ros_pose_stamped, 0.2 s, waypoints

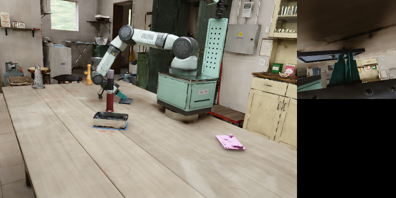R 155 -393 21, -79 18 -58, -22 -97 0, 7. Camera 884 850 420, -58 -77 -27, -81 58 8
pose: {position: {x: 0.1553, y: -0.3928, z: 0.0214}, orientation: {x: -0.883, y: 0.100, z: 0.455, w: 0.051}}
gripper: {position: 0.0065}

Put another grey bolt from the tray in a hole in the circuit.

pose: {position: {x: 0.1548, y: -0.3925, z: 0.0193}, orientation: {x: -0.884, y: 0.100, z: 0.453, w: 0.051}}
gripper: {position: 0.0061}
